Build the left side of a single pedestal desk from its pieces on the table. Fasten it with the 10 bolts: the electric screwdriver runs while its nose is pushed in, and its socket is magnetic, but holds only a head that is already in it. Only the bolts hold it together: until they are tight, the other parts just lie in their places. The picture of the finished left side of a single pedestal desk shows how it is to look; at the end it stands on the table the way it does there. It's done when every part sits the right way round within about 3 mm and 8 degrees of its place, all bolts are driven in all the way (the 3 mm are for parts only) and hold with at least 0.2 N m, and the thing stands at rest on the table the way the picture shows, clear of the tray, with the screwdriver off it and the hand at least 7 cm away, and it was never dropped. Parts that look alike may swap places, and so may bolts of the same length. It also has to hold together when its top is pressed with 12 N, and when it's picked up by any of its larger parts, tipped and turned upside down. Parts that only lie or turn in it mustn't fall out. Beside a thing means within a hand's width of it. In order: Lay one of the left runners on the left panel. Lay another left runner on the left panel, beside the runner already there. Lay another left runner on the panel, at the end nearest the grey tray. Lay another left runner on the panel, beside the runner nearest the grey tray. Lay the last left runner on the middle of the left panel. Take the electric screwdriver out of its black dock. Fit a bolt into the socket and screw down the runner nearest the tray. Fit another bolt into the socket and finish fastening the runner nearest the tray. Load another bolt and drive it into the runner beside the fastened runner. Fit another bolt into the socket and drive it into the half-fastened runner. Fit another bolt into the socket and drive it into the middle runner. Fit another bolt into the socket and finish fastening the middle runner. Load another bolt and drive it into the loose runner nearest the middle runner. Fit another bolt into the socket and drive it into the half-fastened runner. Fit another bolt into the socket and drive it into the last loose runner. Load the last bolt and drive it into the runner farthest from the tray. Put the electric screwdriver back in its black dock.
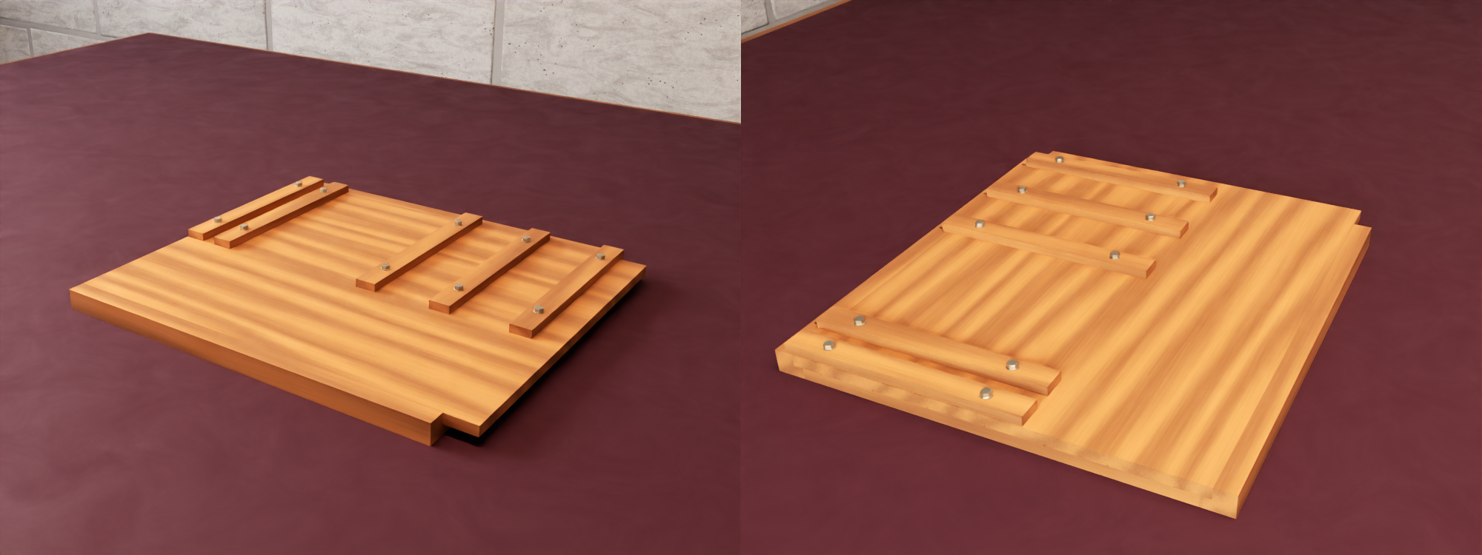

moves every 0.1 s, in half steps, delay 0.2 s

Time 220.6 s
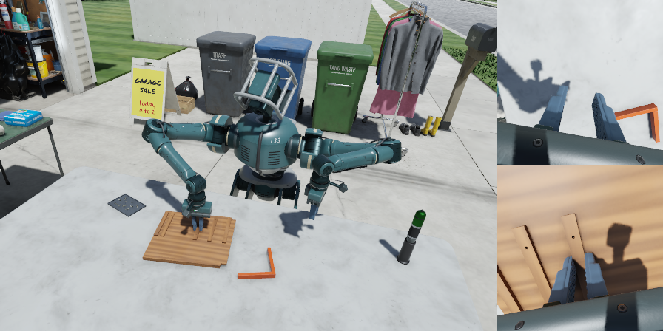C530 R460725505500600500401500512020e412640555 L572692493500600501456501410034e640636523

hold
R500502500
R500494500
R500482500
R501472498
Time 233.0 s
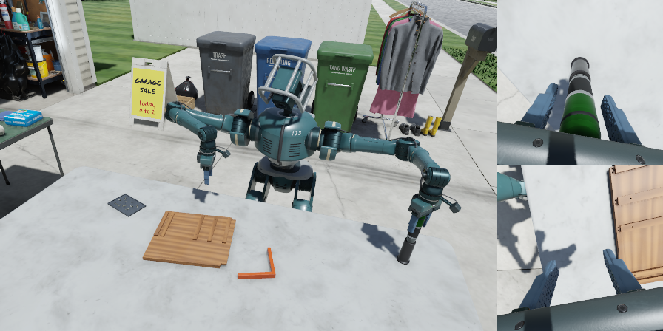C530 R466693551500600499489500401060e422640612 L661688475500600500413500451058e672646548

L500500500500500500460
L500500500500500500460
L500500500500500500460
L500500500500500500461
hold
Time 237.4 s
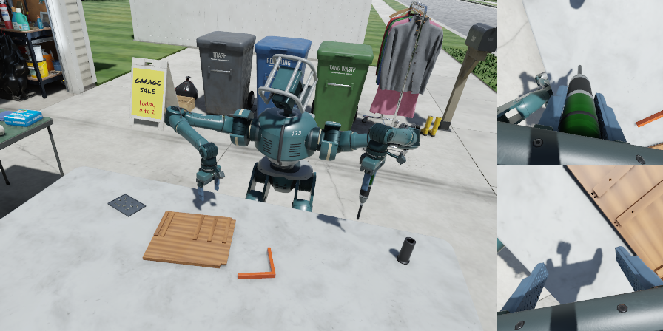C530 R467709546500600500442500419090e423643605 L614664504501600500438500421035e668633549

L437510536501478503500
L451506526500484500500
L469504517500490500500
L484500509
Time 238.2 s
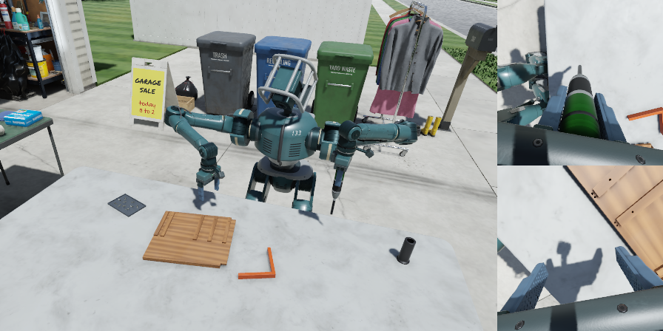C530 R467709546500600500442500419090e423643605 L597668515500600500455500411035e663627546

hold
L500498500 B500499500
B501496500
B503492500
B504488500
B505484500
B506481500
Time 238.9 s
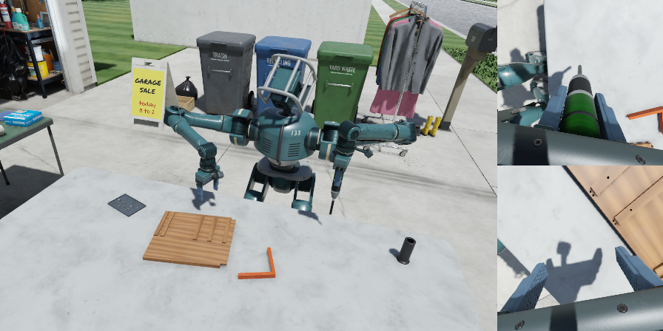C530 R465709546500600500442500419090e420643605 L595668515500600500455500411035e660627546

B507478500
B508474500
B509471500
B510469499
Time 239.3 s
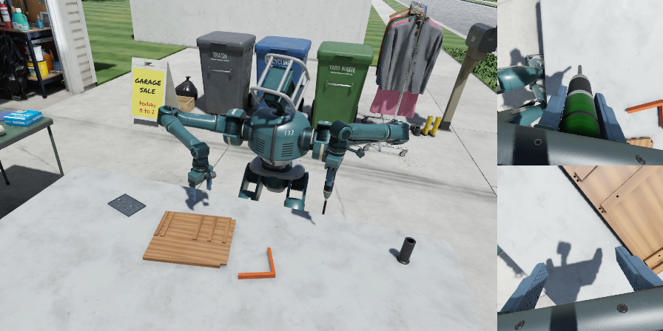C530 R456709546500600500442500419090e410643605 L586668514500600500455500411035e650627546

B510468499
B511465500
B512463500
B512462500
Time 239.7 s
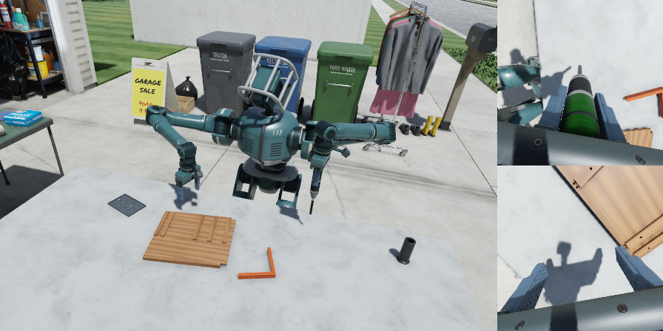C530 R442709545500600500442500419090e395643605 L571668514500600500455500411035e635627545

B512462500
B512461500
B512460500
B512460499
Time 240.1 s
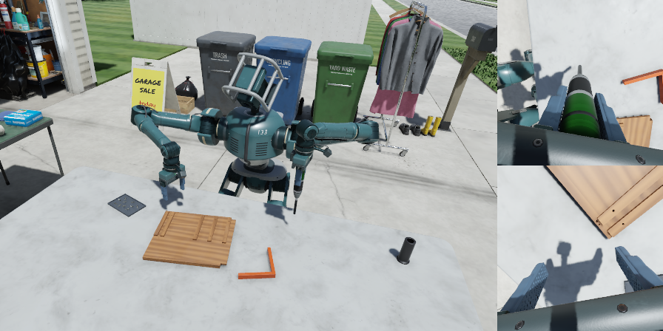C530 R425709545500600500442500419090e378643604 L554668513500600500455500411035e618627545

B512461499
B512462500
B512464500
B511466500
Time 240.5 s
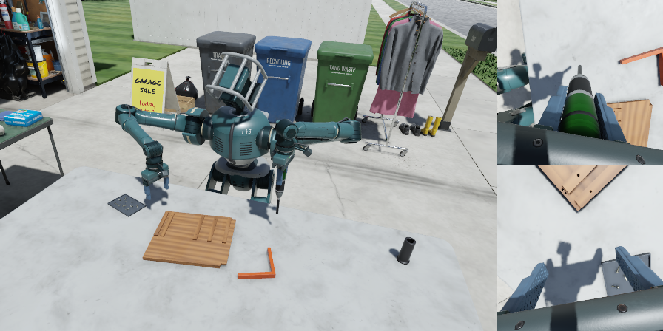C530 R407709545500600500442500419090e360643604 L536668513500600500455500411035e600627544

B510468500
B509470500
B509473500
B508476500
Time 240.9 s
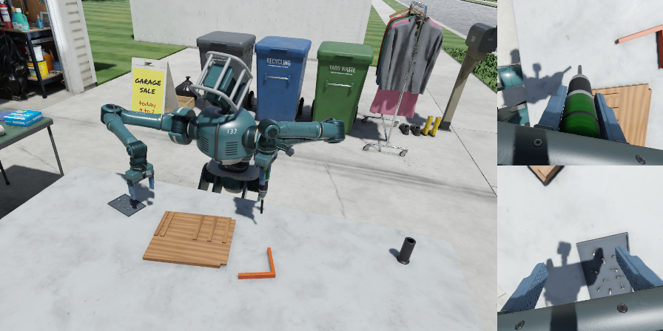C530 R392709544500600500442500419090e346643604 L521668513500600500455500411035e586627544

B506479500
B505482499
B504486499
B504490500
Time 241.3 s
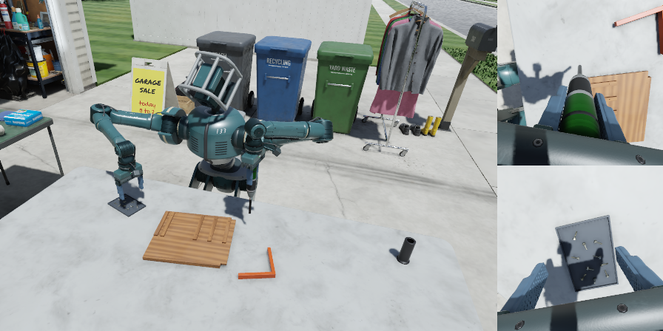C530 R381709544500600500442500419090e336643603 L511668512500600500455500411035e576627543

B502493501
hold
hold
hold
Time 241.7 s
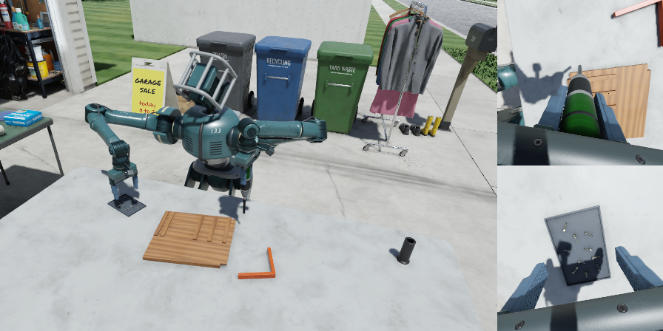C530 R377709544500600500442500419090e333643603 L506668512500600500455500411035e572627543

hold
hold
hold
hold
hold
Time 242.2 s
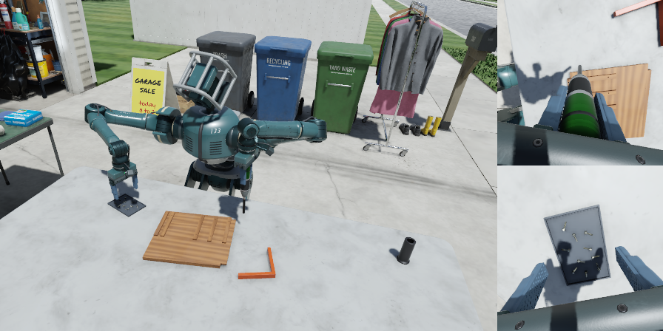C530 R377709544500600500442500419090e333643603 L507668512500600500455500411035e573627543

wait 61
R500500500500500500460
R499506502500498500460 L496498501499504502500
R499512502500494500460 L489498501501512504500
R497522503500490500460 L480500502502522507500
R496532505500486500460 L470500502501532511500
R496538505500484500460 L458500505499542515500
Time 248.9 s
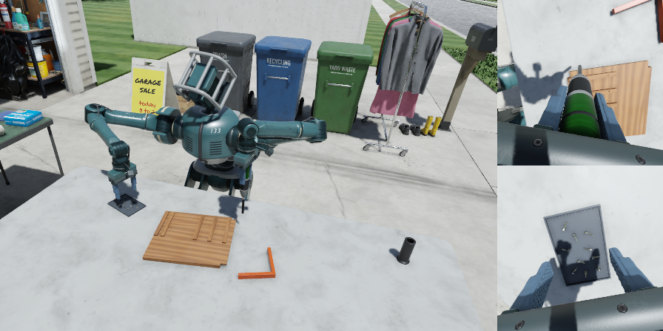C530 R377711544500600500444500417066e333644603 L505668512498600500450500414035e572628543

R496538505500482500460 L451500507500552517500
R497532503500484500465 L443502506499562521500e485502482
R497526503500488500500 L437502506496568524500
R497514501 L434502507491570526500
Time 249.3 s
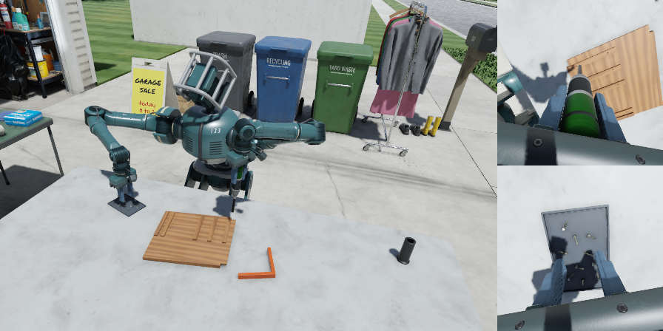C530 R376719545500600500455500411030e332647603 L496668513488599503424493435035e570628539

R499506502 L432502508489568526500
L434500509488566528500e482506479
L438500508486562527500
R500498500 L442500508483560526500
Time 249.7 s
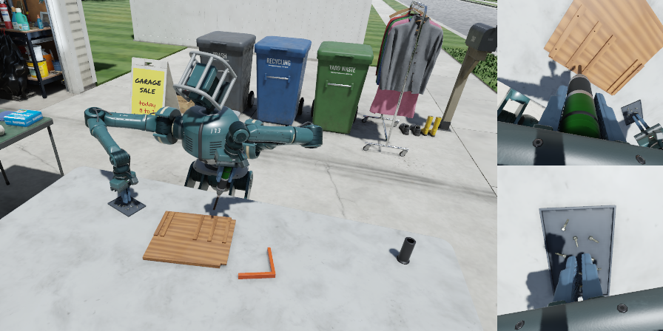C530 R376722546500600500458500409007e332648603 L481670514472596507405474481035e566630534

L442502508480560527500
L443502506480558529500
L440500507478558528500e482514479
L447498505478552526500
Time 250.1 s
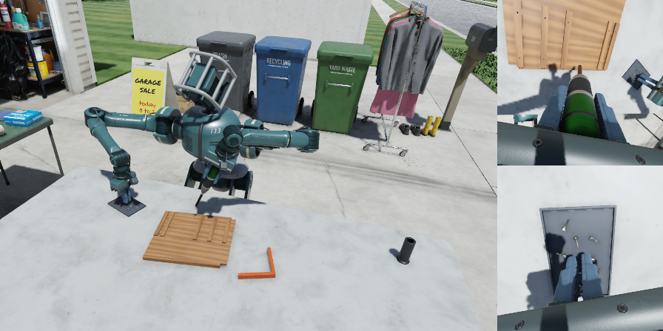C530 R376722546500600500458500409007e332648603 L469670516458590511414456527035e563634529

L456498504480542523500
L470498502486528516500
L480498502490518509500
L491498501496508505500
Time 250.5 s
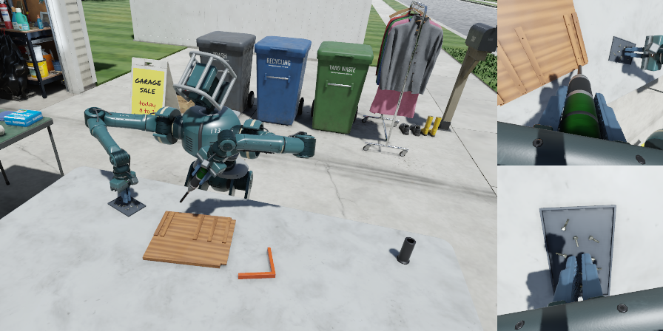C530 R376722546500600500458500409007e332648603 L458671517447583515438450561035e559637526

hold
L502498501499500502500
hold
hold
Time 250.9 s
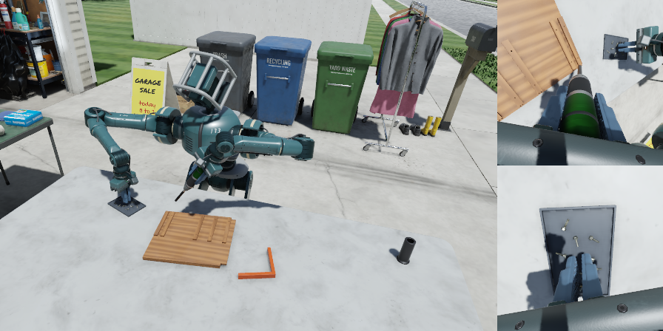C530 R376722546500600500458500409007e332648603 L456671517445582516443450565035e559637525

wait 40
R502502501
R504506499
R505508498500498500500
R505510498
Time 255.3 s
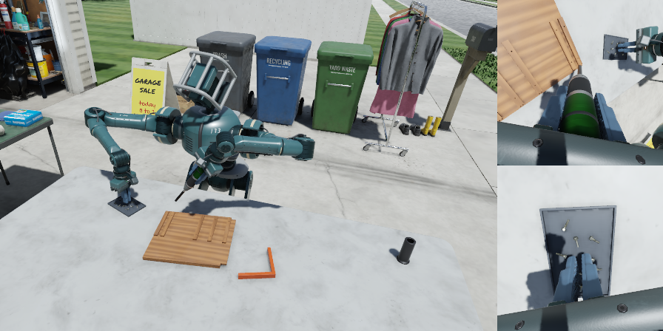C530 R376722546500600500458500409007e332648603 L456671517445582515444450566035e559637525

R507510498
R508510496
R506508496
R505510498
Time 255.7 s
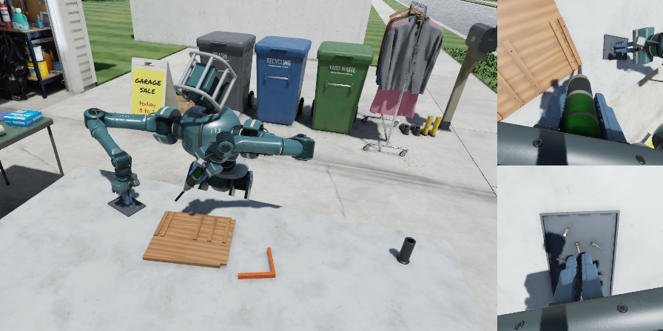C530 R378724545500600500459500409007e332648601 L456671517445582515444450566035e559637525

R503510499
R502510501
R500508500
R500506500
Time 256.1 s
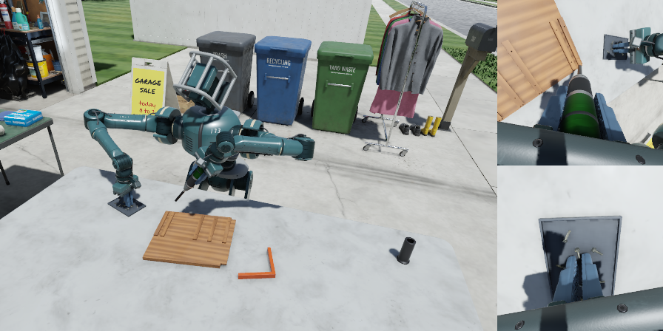C530 R378726544500600500459500409007e333649599 L456671517445582515444450566035e559637525

R500506500
hold
R499504502
hold
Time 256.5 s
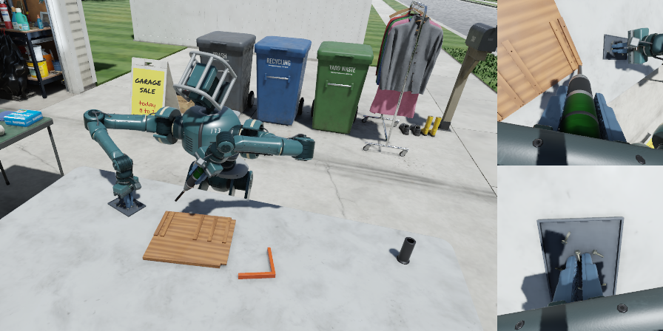C530 R378728545500600500459500409007e333649599 L456671517445582515444450566035e559637525

R500500500
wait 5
R500500500500500500493
hold
hold
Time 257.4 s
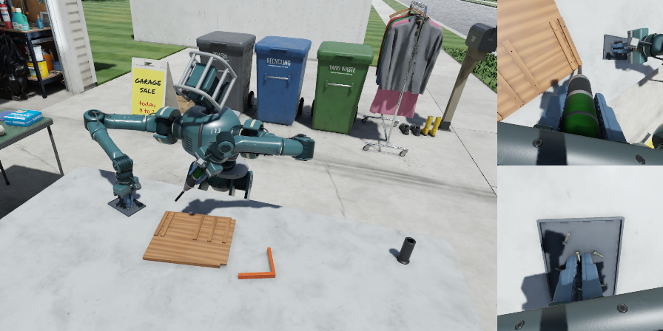C530 R378728545500600500459500409007e333649599 L456671517445582515444450566035e559637525

hold
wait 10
R499498502
R499494502
R502486501499500497500 L500496500
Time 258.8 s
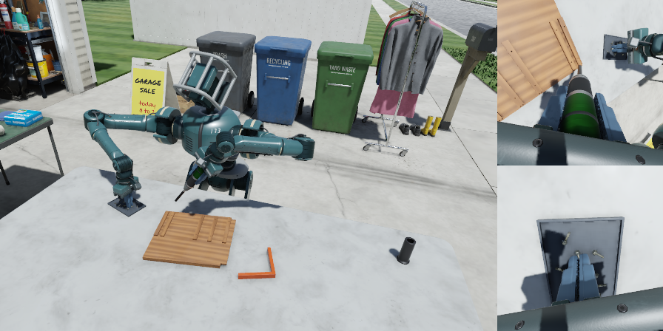C530 R378727545500600500459500409002e333649599 L456671517445582515444450566035e559637525

R506478500
R520472498498498493500
R537468496495496484500 L501498498
R556470492492496474500
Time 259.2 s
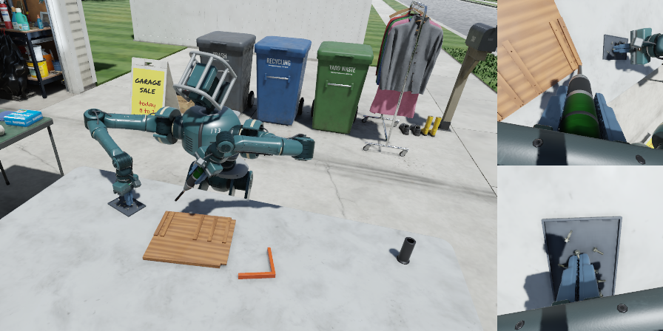C530 R380723545503600499459500409002e332649600 L456670517445582515444450566035e559637525

R578474489489494464500
R596476486485492457500
R603476484485492452500e499510496
R606474481483492452500
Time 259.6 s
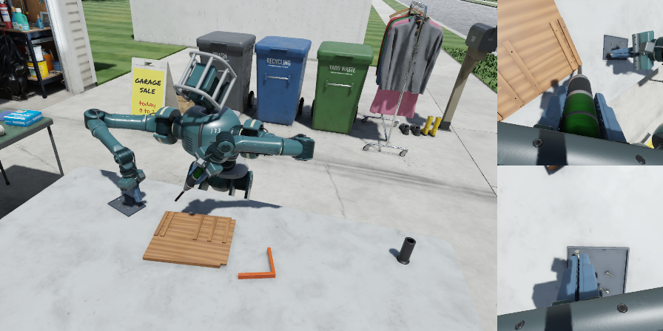C530 R396717542527596492464502407002e332650601 L456670516445582515444450566035e559637525

R608472482481492451500
R604472485481492456500
R592476485485494463500
R577484486490496473500e510508465
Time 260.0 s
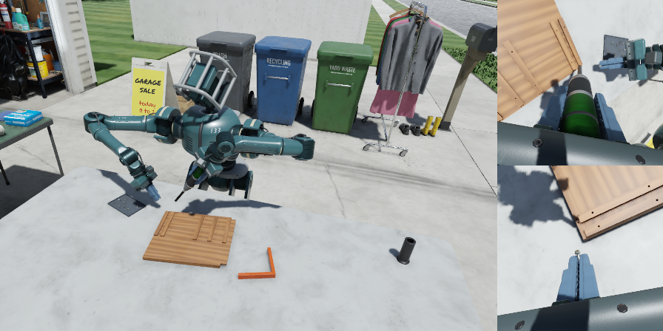C530 R418712539557580483470502405002e333653598 L456670516445582515443450566035e559637525

R559492488493498483500
R542496493495498490500
R525498496
R511500498
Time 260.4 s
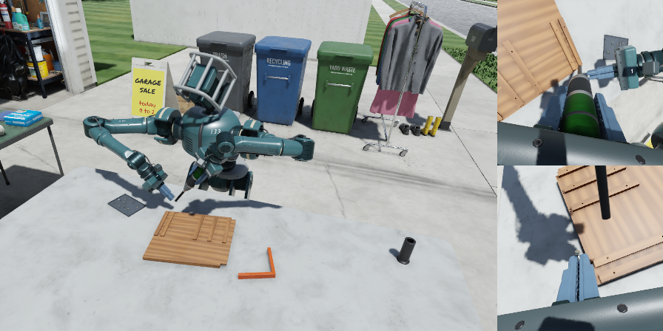C530 R431709536568570481472501404002e335654590 L456670516445582515444450565035e559638525

hold
hold
hold
hold
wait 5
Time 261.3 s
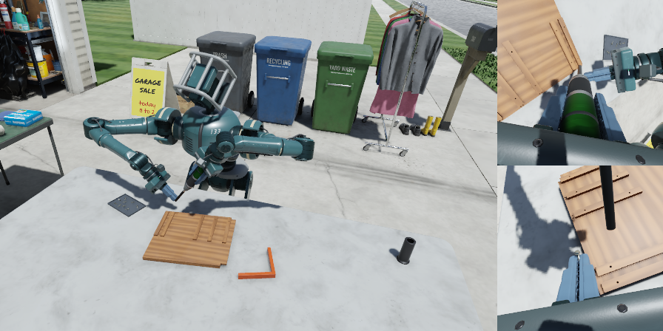C530 R433709536569570481472500404002e335654589 L456670516445582515444450566035e559638525

hold
R498498493
R497498484
R494496475
R492496468
R491496463
R493496464
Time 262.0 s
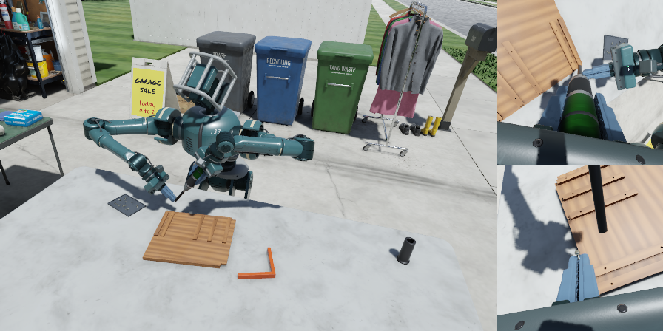C530 R432709532569570481472500404002e336655587 L456670516445582515443450566035e559638525

R494498475500502500500
R497500484
R498500493
hold
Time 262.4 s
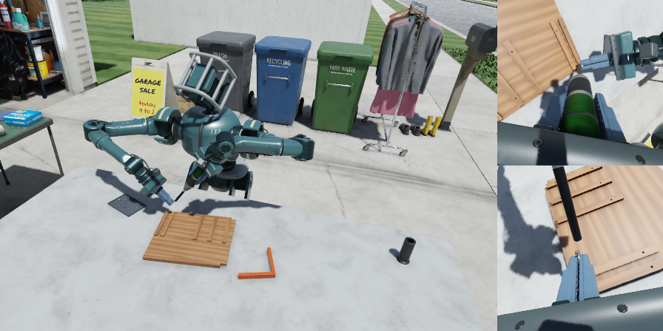C530 R430708526569570480472501404002e337656585 L456670516445582515443450566035e559638525

hold
hold
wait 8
R504498499
R510498501
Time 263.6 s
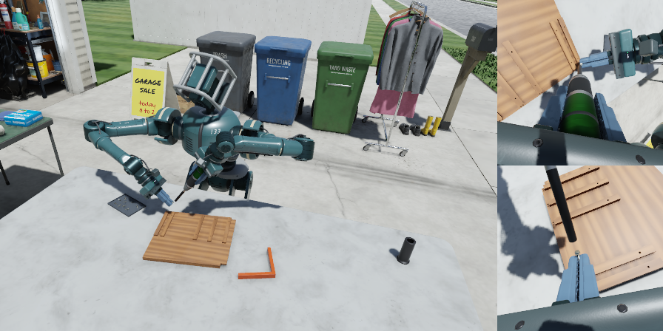C530 R430708525569570480472500404002e337656585 L456670516445582515444450566035e559638525

R510496501
R508494501
R507490498
R505490498e504490495
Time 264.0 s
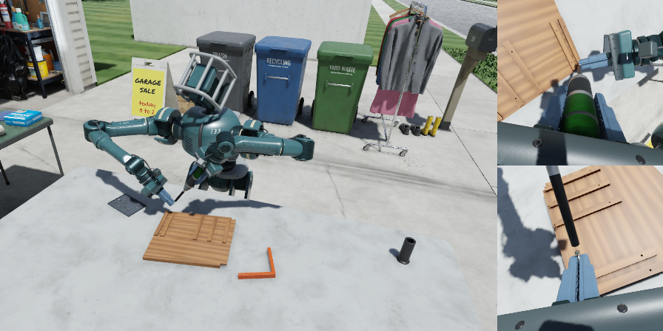C530 R432708525569570480472500404002e338655583 L456670516445582515444450566035e559638525

R503492499
R504496499
R504496499 L500496500504494499500
R504496499 L500498500510486497500
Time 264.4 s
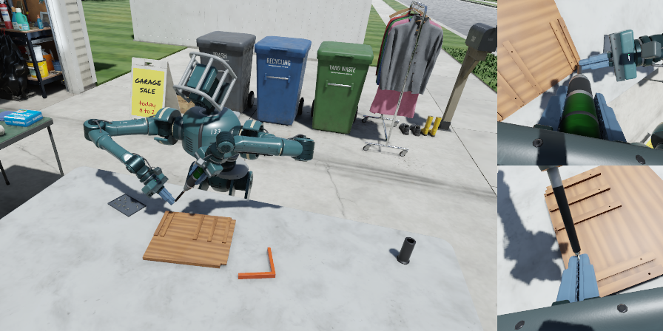C530 R433706525569570480472500404002e339654583 L456670516445582515443450566035e559638525

R502496501 L500500500521470494500
L500502500532452492500e502484505
L500502500539442490500
L499502502540438488500
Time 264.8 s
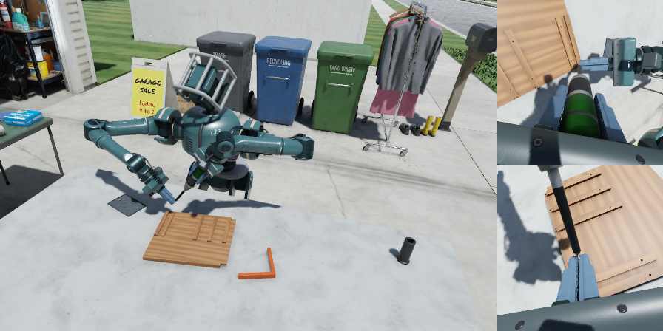C530 R433706525568570480472501404002e339653582 L456670516445582516429444544035e559636526

L499502502542438489500
L500500500542438489500
L500500500542438489500e501480511
L499500502542438489500
